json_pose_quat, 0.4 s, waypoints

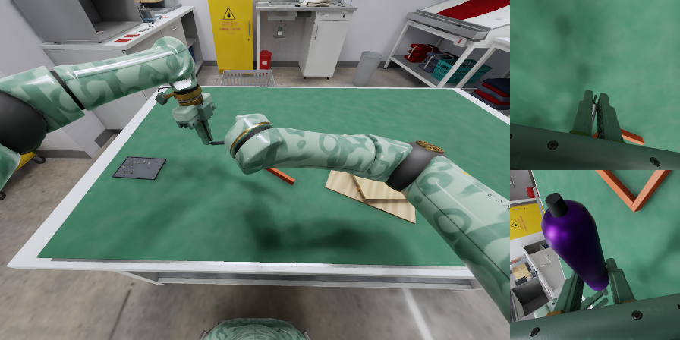R 574 23 154, 78 11 -61, -60 -11 -79, 31. L 628 148 116, -6 -14 -99, 91 -41 0, 8. Base. Head 0 50. Camera 214 0 455, 65 0 -76, 0 -100 0
{"right": {"position": [0.574, 0.023, 0.154], "rotation": [0.329, -0.684, 0.581, -0.293], "gripper": 0.031}, "left": {"position": [0.628, 0.148, 0.116], "rotation": [0.043, 0.838, 0.540, -0.065], "gripper": 0.008}, "base": [0.000, 0.000, 0.000], "head": [0.001, 0.867]}

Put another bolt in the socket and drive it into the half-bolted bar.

{"right": {"position": [0.571, 0.017, 0.159], "rotation": [0.330, -0.684, 0.581, -0.294], "gripper": 0.000}, "left": {"rotation": [0.044, 0.838, 0.540, -0.064], "gripper": 0.009}}
